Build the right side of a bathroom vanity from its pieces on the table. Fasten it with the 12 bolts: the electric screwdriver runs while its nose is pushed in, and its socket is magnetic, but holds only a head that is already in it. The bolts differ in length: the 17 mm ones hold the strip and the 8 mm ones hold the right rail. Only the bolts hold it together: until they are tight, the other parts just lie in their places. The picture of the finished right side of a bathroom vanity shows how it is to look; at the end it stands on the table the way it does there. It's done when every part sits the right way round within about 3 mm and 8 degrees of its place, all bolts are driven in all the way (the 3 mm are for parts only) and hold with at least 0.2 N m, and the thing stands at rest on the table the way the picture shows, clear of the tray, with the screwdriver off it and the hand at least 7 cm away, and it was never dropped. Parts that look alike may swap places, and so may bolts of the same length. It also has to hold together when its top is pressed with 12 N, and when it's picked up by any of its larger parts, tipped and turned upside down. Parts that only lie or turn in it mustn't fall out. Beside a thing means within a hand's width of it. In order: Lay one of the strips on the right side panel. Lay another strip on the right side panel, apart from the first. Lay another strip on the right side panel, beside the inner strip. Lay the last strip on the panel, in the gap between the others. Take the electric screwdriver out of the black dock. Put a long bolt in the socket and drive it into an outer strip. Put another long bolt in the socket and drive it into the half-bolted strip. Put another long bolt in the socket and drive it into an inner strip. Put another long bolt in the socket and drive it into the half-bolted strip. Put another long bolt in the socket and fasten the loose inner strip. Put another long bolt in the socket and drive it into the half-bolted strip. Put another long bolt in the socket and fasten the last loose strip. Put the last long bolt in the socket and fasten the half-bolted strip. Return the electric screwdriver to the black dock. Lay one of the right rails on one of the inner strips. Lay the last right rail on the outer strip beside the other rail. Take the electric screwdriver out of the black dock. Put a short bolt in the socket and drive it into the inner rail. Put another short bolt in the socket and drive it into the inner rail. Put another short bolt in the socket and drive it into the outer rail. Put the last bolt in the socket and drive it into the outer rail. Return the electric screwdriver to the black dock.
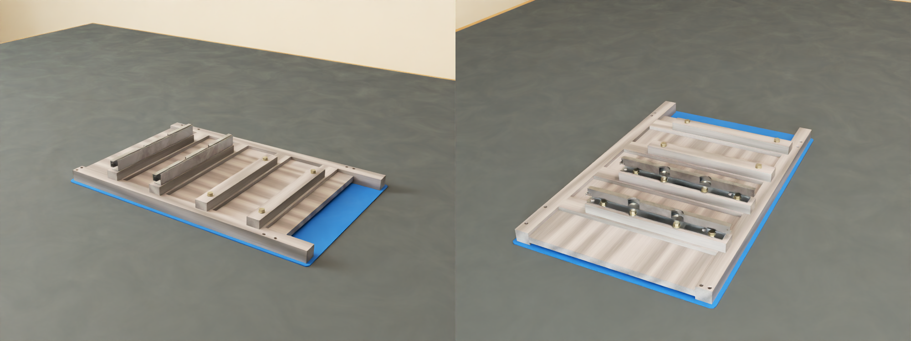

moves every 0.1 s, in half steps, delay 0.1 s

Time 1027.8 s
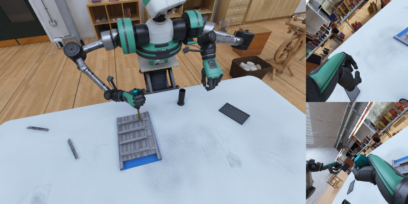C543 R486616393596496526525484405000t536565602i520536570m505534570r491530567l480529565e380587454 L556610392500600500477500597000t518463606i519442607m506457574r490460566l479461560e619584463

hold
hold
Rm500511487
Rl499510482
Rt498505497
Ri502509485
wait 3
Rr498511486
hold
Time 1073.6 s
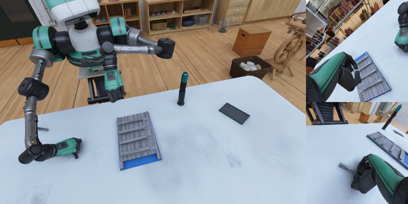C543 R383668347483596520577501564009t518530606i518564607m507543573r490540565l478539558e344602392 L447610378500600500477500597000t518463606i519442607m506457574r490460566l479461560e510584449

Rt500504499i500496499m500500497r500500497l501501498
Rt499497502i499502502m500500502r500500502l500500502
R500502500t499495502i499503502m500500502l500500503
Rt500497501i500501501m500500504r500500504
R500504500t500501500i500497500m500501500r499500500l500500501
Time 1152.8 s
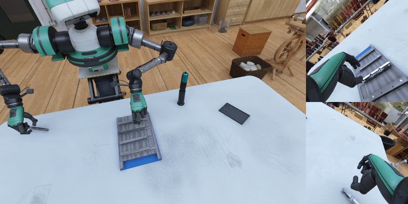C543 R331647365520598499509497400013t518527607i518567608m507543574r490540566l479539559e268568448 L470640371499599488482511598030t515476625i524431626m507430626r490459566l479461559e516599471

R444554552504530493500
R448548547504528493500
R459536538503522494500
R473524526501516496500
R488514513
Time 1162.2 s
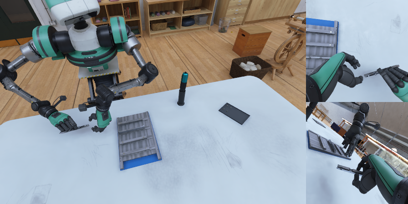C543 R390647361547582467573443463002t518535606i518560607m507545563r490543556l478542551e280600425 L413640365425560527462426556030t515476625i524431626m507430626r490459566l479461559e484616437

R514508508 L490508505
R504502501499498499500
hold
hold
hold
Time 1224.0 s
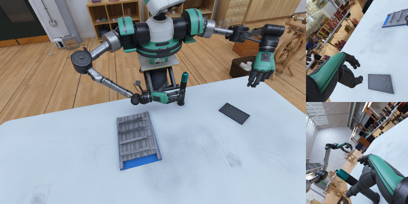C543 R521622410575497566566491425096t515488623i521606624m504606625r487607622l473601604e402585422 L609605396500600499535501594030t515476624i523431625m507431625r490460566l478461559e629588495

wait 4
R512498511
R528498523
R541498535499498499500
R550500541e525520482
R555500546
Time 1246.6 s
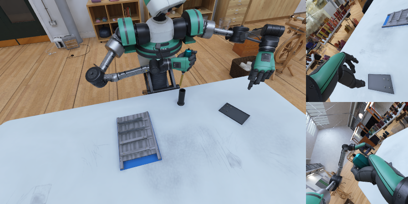C543 R547586434575496567566491425000t536564602i520537572m505536573r491532570l479529569e413610423 L609605396500600499535501594046t515491626i521412628m505449608r490460566l478461559e629589495

Rt498510494 Lm501502486
Lm501501494
Lm500500497
Li500499500
hold
L499502501t500493501i500503501
L500518506500492500500t500487501i500508501
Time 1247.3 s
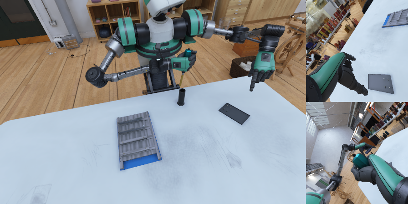C543 R547586434575496567566491425000t535564603i520537572m505536573r491532570l479529569e413610423 L609605396500600499535501594071t515512623i515395624m506457574r490460566l478461559e629589495

L502538513500484500500t500485500i500513501
L504560520497474500500t500488495i500514497
L506578522496468499500t500489489i500513491
L505588527496464499500t501488484i501513483
L505592527497462500500t501490487i501511486
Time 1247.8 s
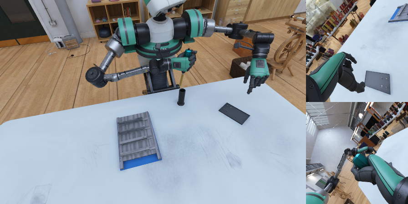C543 R547586434574496567566491426000t535564603i520537572m505536573r491532570l479529569e413610423 L610617399500600498519502598043t515493620i515413622m506457574r490460566l478461559e630585505

L502590527496462502500t501489492i501510491
L502590527496464502500t501490497i501510498
L502590527497464500500t501489499i501511500
L504590525497462500500t501491499i501512500
Rm499507477 L502586524497466500500t501494500i502512500
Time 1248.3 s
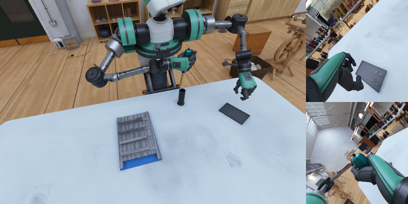C543 R547586434575496567566491425000t535564603i520537572m505536573r491532570l479529569e413610423 L611641406501600495486505599017t517476607i517431608m506457574r490460566l478461559e630578513

L502580521497472500500i501506500
L502564513499482499500t500495500i501505500
L503546506t500493500
L500524503t499502499i500504499
L500508500t500497497i501509496m500500498r500500498l500499499
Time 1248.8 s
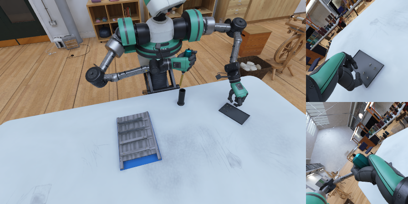C543 R547586434575496567566491425000t535564603i520537572m505536573r491532570l479529569e413610423 L612660410502600494466506594002t518467607i519442608m506457574r490460566l478461559e629584512

Lt501491494i502513492m500500497r500500497l501500497
Lt502487494i503513492m500500497l501499497
Lt502491496i501505496m500500497r500500497
Lt500502503i498492504m500500503r500500502l500500502
Lt500502503r500500502l500501503
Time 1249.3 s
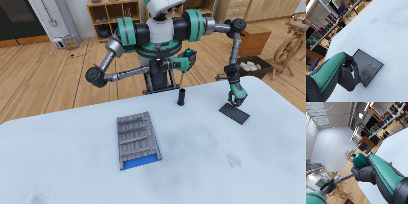C543 R547586434575496567566491425000t535564603i520537572m505536573r491532570l479529569e413610423 L612661410502600494466506594000t518461603i520450604m506457571r490460563l479460556e629585512

hold
Lr500500502
Rm500507477 Ll500500501
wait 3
Rl498509476
hold
hold
Rl499509476
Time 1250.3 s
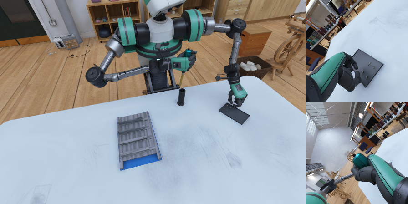C543 R547586434575496567566491425000t535564603i520537572m505536573r491532570l479529569e413610423 L612661410502600494466506594000t518464606i519443608m506457574r490460566l479461560e629585512

hold
hold
hold
Rl499509476
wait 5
L500502503
L500512503
L499520501499498501500
L499524501
Rl500509476 L499520501499500499500
L499518501
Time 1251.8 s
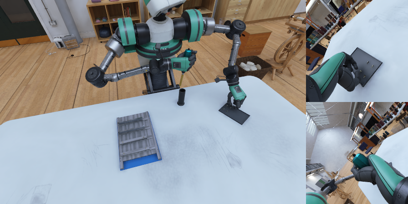C543 R547586434575496567566491425000t535564603i520537572m505536573r491532570l479529569e413610423 L612665410502600493465507594000t518464606i519443608m506457574r490460566l479461560e629587512

L499514501
hold
Rl499509476
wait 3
L500500500
hold
L500502500
L499504501
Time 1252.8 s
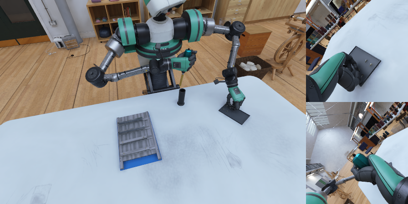C543 R547586434575496567566491425000t535564603i520537572m505536573r491532570l479529569e413610423 L612667410503600493466507594000t518464606i519443608m506457574r490460566l479461560e629589511

L499504501
L500504500
L500504500t500498500i500502500
L500504500t500495500i500505500
L500504500
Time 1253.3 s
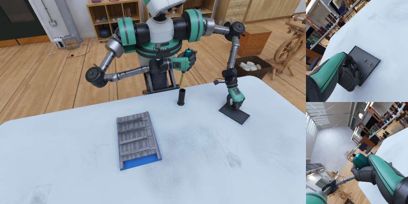C543 R547586434575496567566491425000t535564603i520537572m505536573r491532570l479529569e413610423 L611668410503600493466507594000t518463606i519443608m506457574r490460566l479461560e629589511

Li500504500
Lt500502500i500500501
Lt500500499i500502499m500500499r500500499l500500499
Lm500500497r500500497l500500498
Lt500499499l501500497
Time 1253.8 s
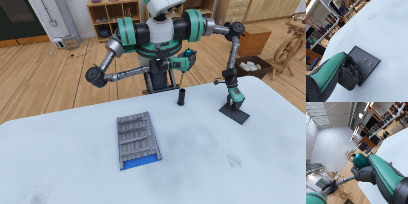C543 R547586434575496567566491425000t535564603i520537572m505536573r491532570l479529569e413610423 L611668410503600493466508594000t518460606i519447608m506457574r490460566l479461560e629590511

Lm500500497r500500497
Lm500500497r500499498l500499498
Lr500499498
Lm500499498l500499499
Lr500499499
Ll500500499
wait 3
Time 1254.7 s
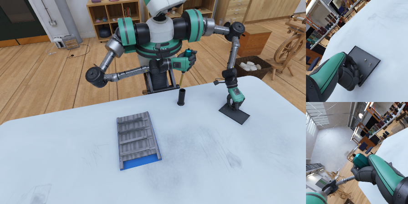C543 R547586434575496567566491425000t536563603i520537572m505536573r491532570l479529569e413610423 L611669410503600493466508594000t518460605i519447607m506456568r490458561l478460555e629590511

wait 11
Rt499510494
hold
hold
hold
hold
hold
hold
hold
hold
Rt498511493m499507477
hold
Rl498509476
hold
hold
Rl499509476
hold
hold
hold
Rl499509476
L500496503
L499486504
L500478503
L500476500501500501500
Rm500507477 L501482499501492501500
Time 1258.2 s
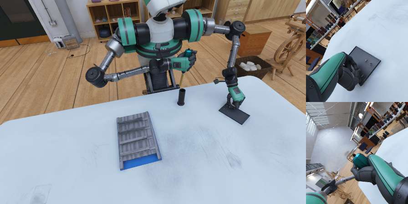C543 R547586434575496567566491425000t536563603i520537572m505536573r491532570l479529569e413610423 L611666410503600493466507594000t517461605i519447607m506456568r490459561l478460555e629588512

L500490497500482500500
L498496496500474500500
L498498496500468500500e493542490
Rl500509476 L500498497500464500500
L500500497501464499500
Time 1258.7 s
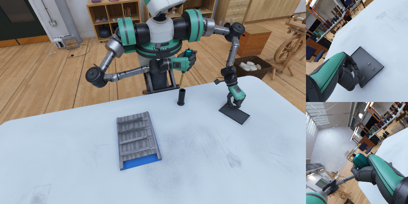C543 R547586434575496567566491425000t536563603i520537572m505536573r491532570l479529569e413610423 L612664409503600494450507586000t517461605i519447607m506456568r490458561l478460555e628592510

L500500494501464499500
L498500496501464499500
Rl499509476 L498502496500464500500
L498502496500464500500
Rt497511493 L498502496500468500500
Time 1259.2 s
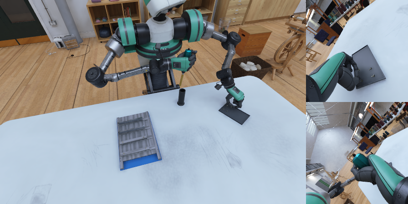C543 R547586434575496567566491425000t536563603i520537572m505536573r491532570l479529569e413610423 L612664408505600496425506566000t517461605i519448607m506456568r490458561l478460555e625604505

L498502496501474499500
L498506496501484499500
L499512499
Rt498511492 L500514503499498499500
L501514501
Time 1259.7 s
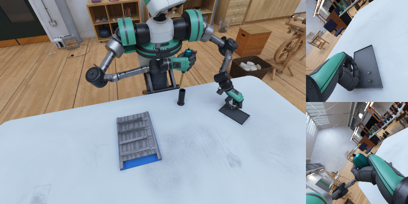C543 R547586434575496567566491425000t535563603i520537572m505536573r491532570l479529569e413610423 L611665407506600497414506550000t517461605i519448607m506456568r490458561l478460555e621611500

L501510501
L500504500
hold
hold
hold
Rt499510494
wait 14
Rt498510494
hold
hold
Rl499509476
hold
hold
hold
hold
Lt501498500
hold
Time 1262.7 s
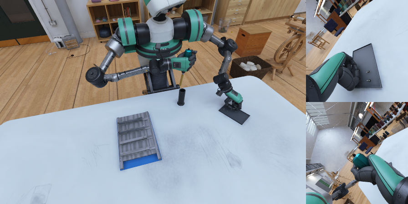C543 R547586434575496567566491425000t536563603i520537572m505536573r491532570l479529569e413610423 L612668407506600496413507550000t517461605i519448607m506456568r490458561l478460555e621612501

hold
Lt500498499
hold
Rt498511493
Lt500499500
